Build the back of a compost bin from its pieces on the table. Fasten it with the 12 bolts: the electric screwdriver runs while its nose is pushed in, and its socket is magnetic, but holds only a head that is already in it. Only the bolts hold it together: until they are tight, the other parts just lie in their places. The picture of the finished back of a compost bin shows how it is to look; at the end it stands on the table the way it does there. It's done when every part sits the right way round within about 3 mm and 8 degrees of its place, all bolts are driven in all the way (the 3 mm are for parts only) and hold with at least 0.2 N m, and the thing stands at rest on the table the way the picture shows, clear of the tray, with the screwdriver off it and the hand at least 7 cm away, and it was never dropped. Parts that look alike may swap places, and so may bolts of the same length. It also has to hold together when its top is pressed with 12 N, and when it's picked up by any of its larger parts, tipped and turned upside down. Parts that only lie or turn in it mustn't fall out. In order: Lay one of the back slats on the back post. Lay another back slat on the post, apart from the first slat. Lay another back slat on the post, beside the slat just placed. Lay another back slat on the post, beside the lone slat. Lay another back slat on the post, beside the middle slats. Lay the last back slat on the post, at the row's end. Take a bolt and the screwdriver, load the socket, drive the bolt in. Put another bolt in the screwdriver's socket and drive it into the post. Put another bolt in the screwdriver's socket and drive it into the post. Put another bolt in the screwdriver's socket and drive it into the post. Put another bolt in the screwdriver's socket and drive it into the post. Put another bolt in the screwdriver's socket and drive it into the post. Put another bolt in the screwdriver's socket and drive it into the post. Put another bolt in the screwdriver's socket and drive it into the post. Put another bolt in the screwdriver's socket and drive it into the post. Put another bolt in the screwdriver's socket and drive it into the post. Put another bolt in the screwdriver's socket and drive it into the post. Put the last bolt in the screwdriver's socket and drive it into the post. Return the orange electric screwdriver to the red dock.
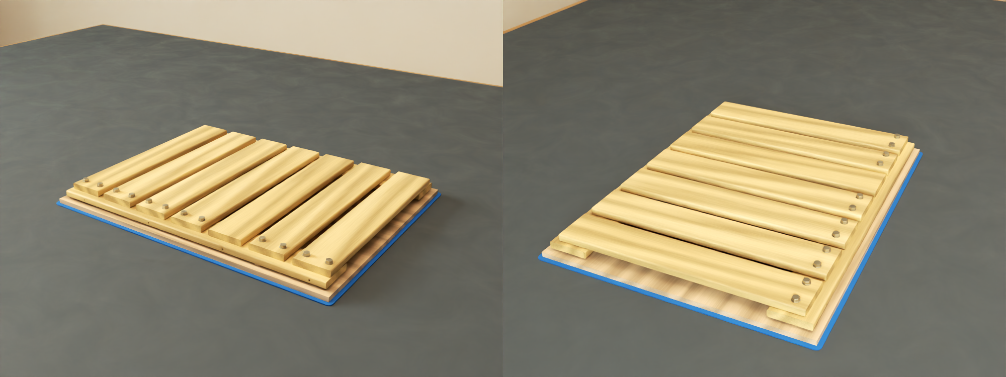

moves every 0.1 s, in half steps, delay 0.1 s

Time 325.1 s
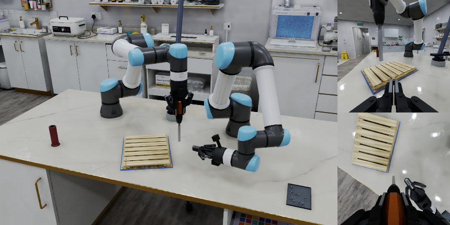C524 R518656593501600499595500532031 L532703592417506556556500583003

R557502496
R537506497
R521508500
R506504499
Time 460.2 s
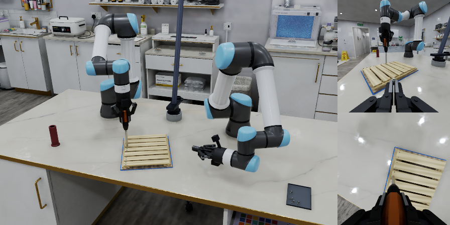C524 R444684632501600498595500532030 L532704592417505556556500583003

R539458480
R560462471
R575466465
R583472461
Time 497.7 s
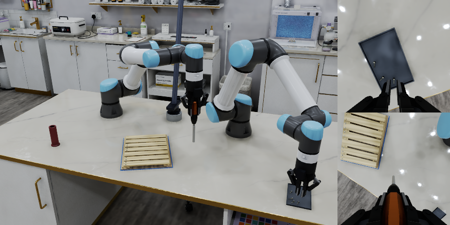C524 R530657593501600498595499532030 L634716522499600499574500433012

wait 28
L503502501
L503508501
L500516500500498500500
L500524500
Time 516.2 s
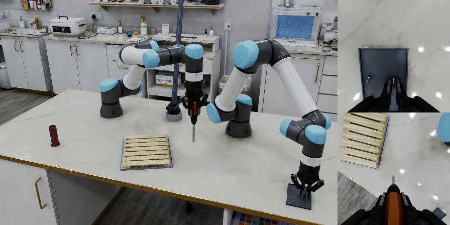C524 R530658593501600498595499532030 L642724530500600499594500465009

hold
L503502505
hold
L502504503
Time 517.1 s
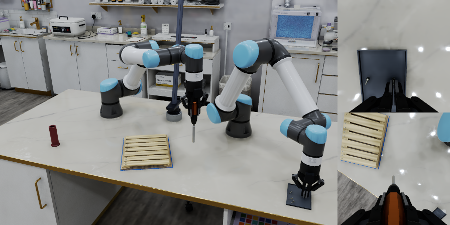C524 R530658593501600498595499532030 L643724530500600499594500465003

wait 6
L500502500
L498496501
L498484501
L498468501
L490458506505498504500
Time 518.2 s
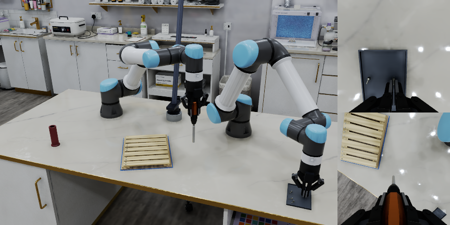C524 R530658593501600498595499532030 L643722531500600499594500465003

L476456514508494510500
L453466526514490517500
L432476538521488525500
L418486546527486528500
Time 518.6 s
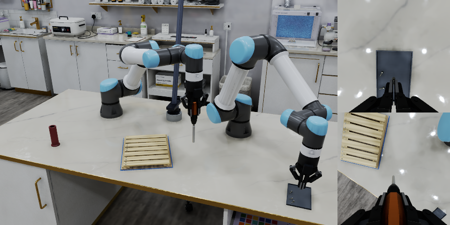C524 R530658593501600498595499532030 L635714535490599506595511471002

L408488549531482531500
L403492552534480532500
L407494551535480531500
L403494552539480529500
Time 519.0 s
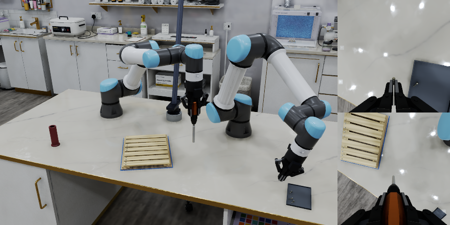C524 R530658593501600498595499532030 L615711546468591525593536489002

L403494552540480526500
L405494551542478522500
L405492551543478520500
L406490552545478519500
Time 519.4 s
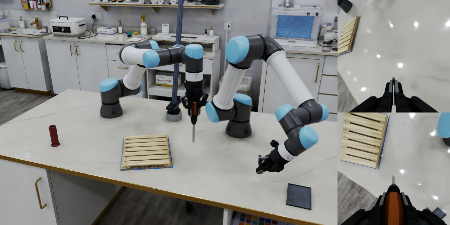C524 R530658593501600498595499532030 L594710557448574543585550516002

L407490551546478518500
L407490551547478515500
L406488552550480511500
L407488554551480510500
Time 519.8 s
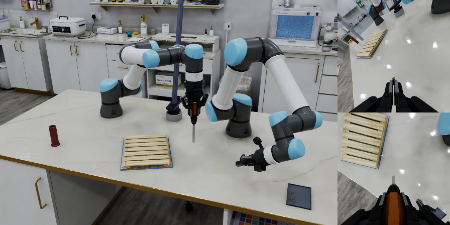C524 R530658593501600498595499532030 L574707568434551555575548546002

L407490554552480508500
L405490555553480505500
L406488552552482503500
L408490549551484501500
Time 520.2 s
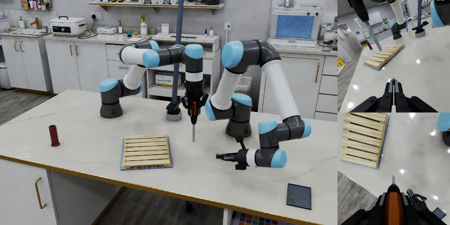C524 R530658593501600498595499532030 L553705580424526559565528571002

L415492545546486500500
L426496543538488499500
L440498536527490499500
L461500524513494499500
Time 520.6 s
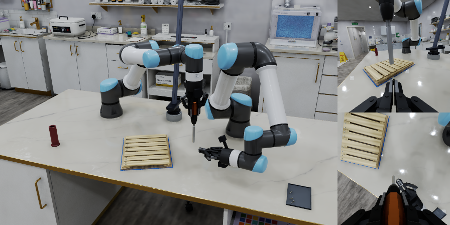C524 R530658593501600498595499532030 L536703589419508557558503582002

L476502518
L490502508
L497500502
hold
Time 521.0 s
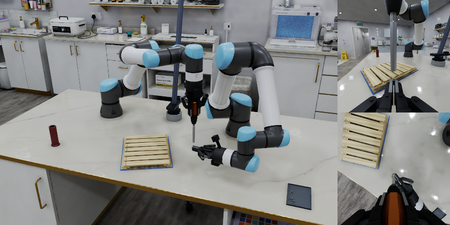C524 R530658593501600498595499532030 L531704592418506556556500583003

hold
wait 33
R498502501
R498506501
R498508501
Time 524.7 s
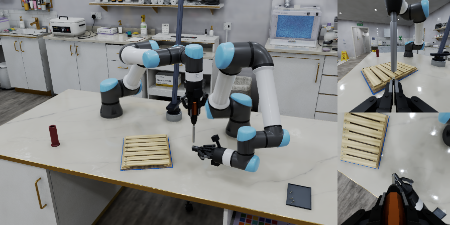C524 R530658593501600498595499532030 L531704592418506556556500583003

R498512501
R498514501
R498514501
R500510500
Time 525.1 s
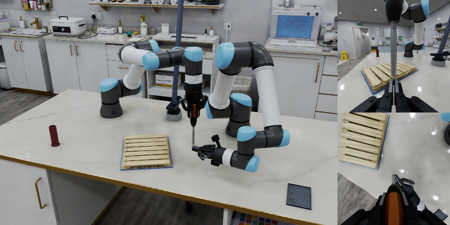C524 R529661594501600498595499532030 L531704592418506556556500583003

R502512499
R502512499
R500514500
R500512500
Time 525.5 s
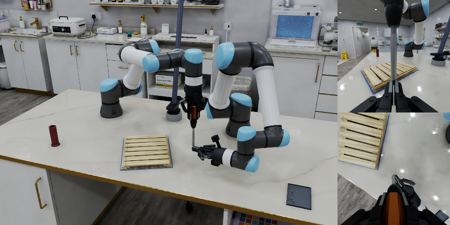C524 R529663594501600498595499532030 L531704592418506556556500583003

hold
R500506500
R500502500
R500498500
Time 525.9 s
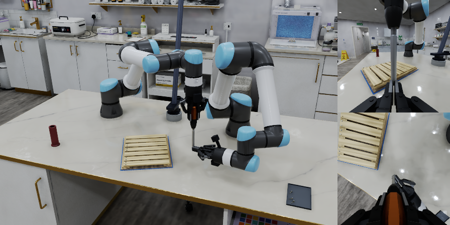C524 R529663594501600498595499532030 L531704592418506556556500583003

R500498500
R500498500
hold
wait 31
L500500500500500500514
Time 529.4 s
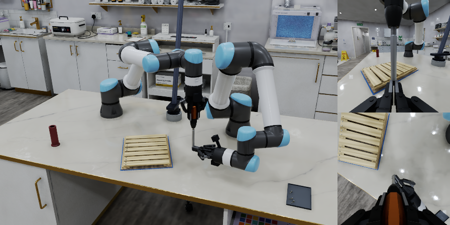C524 R529663594501600498595499532030 L531704592418506556556500583003

L500500500500500500503
R500498500
R500492500 L507500496
R500488500 L517500490
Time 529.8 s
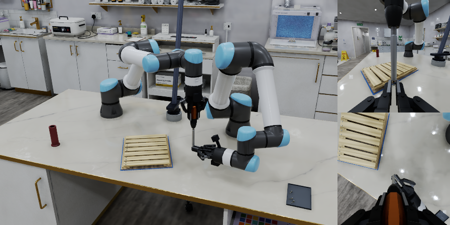C524 R529662594501600498595499532030 L532704592418506556556500583008

R495482503 L534500479494502501500
R486478508 L549500468483506503500
R467482518 L565502457467510502500
R449492531 L578506452454514503500
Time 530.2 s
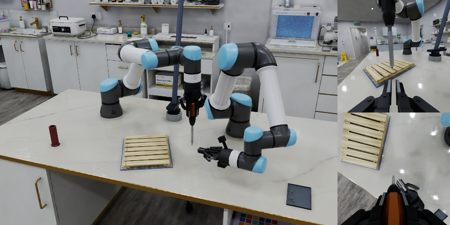C524 R526659596501600498595499532030 L543704585420513558559512580008

R431502541 L584508449446518502500
R417510548 L590508448439522502500
R413512549 L589508451440526499500
R413514549 L591508450440526495500
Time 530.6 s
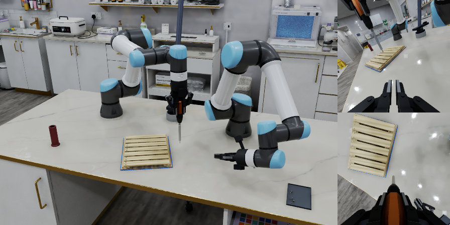C524 R509661605502600498595499532030 L562706574428537559570543557008

R410514548 L593510449441526492500
R409516550 L592510447442528491500
R414512550 L592510447445530487500
R415510549 L590508448446530484500
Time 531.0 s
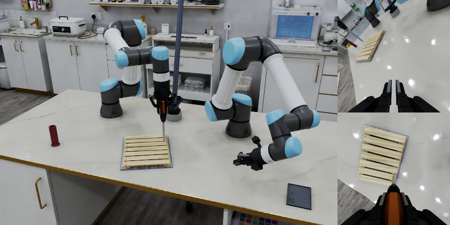C524 R489665616502600498595499532030 L582708563443565550581555521008

R415510552 L590506448446530482500
R413512553 L590508448450530480500
R414512550 L589508446454528475500
R414512550 L590510443455528472500
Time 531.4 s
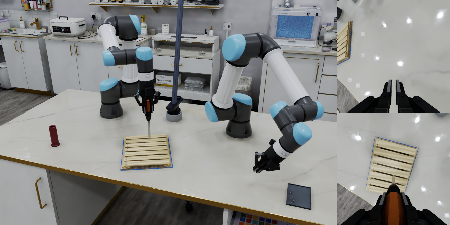C524 R470668627502600498595499532030 L602709552462587532588544483008

R414512550 L592508444456530470500
R414514550 L594508448459528468500
R419518547 L586508450464524468500
R430520539 L573512455470520471500
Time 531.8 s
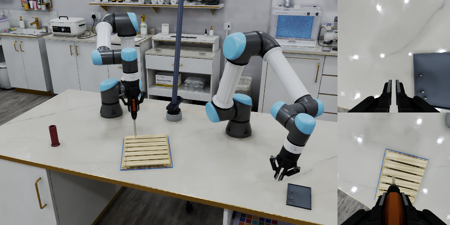C524 R451672638502600498595499532030 L622711540487599510588516456008

R449522528 L552520466478514478500
R469522517 L531526478486510483500
R486518508 L516524491
R497512502 L503518498
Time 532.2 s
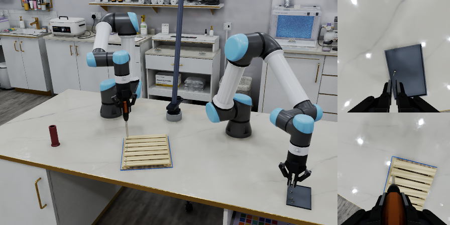C524 R443677643501600498595499532030 L630716535499600500586501448008

hold
hold
hold
hold
hold
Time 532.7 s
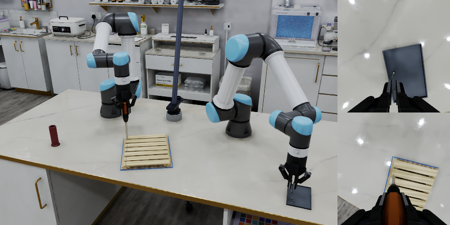C524 R443678643501600498595500532030 L630717535500600500586500448008

hold
hold
hold
hold
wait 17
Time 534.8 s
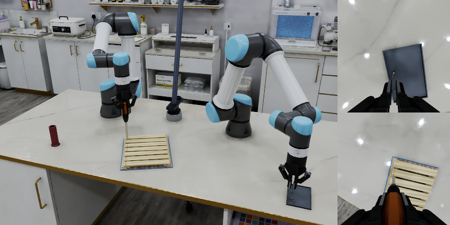C524 R443678643501600498595500532030 L630717535500600500586500448008

hold
hold
hold
hold
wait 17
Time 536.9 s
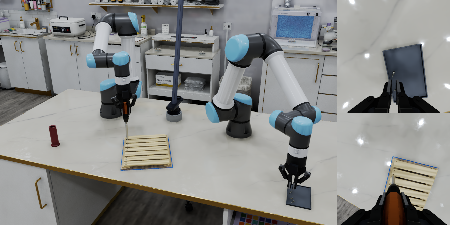C524 R443678643501600498595500532030 L630717535500600500586500448008

hold
hold
hold
hold
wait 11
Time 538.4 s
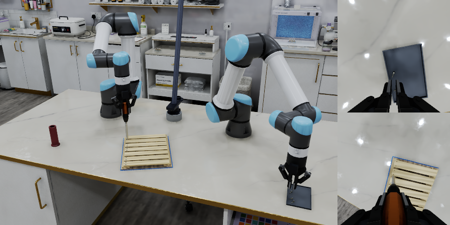C524 R443678643501600498595500532030 L630717535500600500586500448008

hold
hold
hold
hold
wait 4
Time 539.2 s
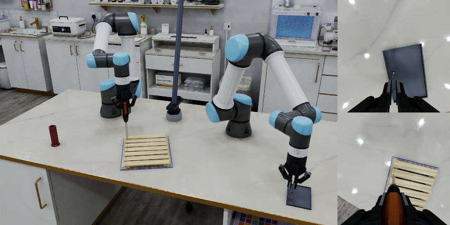C524 R443678643501600498595500532030 L630717535500600500586500448008

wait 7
R501500502
R499502503
R499506503
R499510503
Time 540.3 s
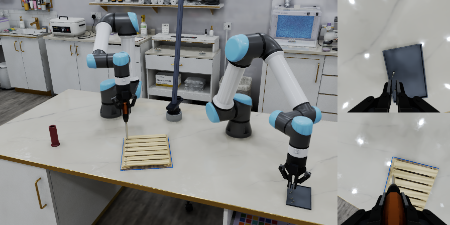C524 R443679643501600498595500532030 L630717535500600500586500448008

R499510503
R499508503
R500506500
R500504500
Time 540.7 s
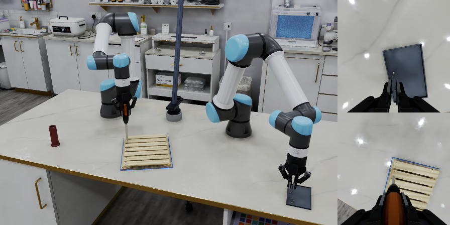C524 R443681643501600498595500532030 L630717535500600500586500448008

R500506500
R500508500
R500510500
hold
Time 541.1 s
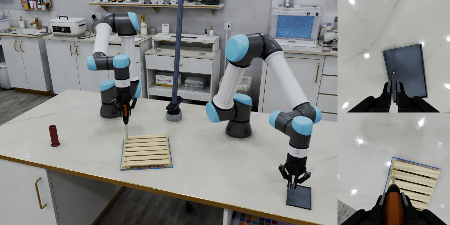C524 R443682643501600498595500532030 L630717535500600500586500448008

R501508502
R501508502
hold
hold
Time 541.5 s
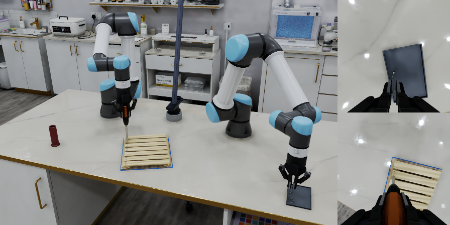C524 R443683644501600498595500532030 L630717535500600500586500448008

hold
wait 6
R500502500
R500506500
R500508500
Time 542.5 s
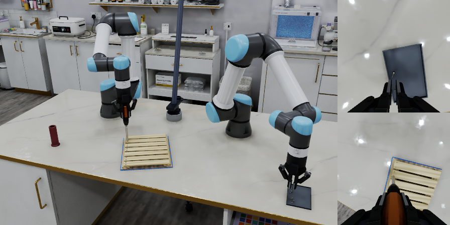C524 R443683643501600498595500532030 L630717535500600500586500448008

R500512500
R500512500
R500510500
hold
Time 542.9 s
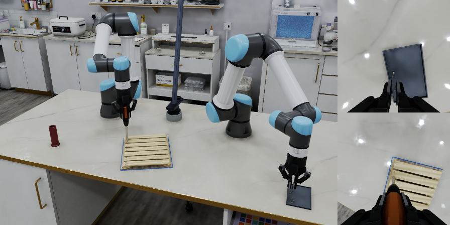C524 R443684643501600498595500532030 L630717535500600500586500448008

hold
hold
hold
hold
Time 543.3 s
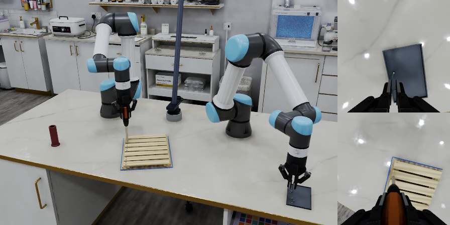C524 R443684643501600498595500532030 L630717535500600500586500448008

R498508501
hold
hold
R501508502
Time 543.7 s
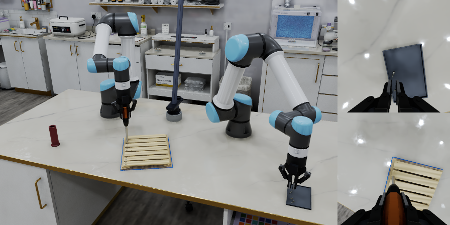C524 R443684643501600498595499532030 L630717535500600500586500448008

R501510502
hold
hold
hold
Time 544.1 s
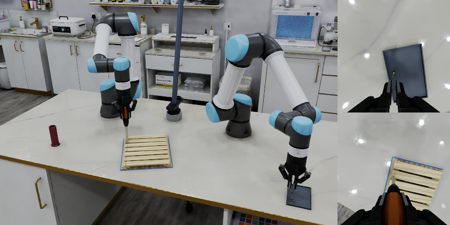C524 R443684643501600498595500532030 L630717535500600500586500448008

hold
hold
hold
hold
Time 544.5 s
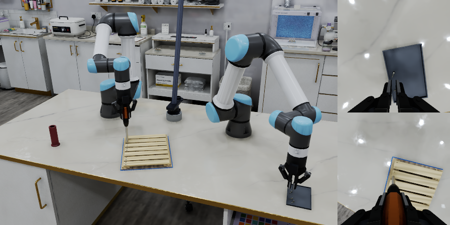C524 R443685643501600498595500532030 L630717535500600500586500448008

hold
R498510501
hold
hold
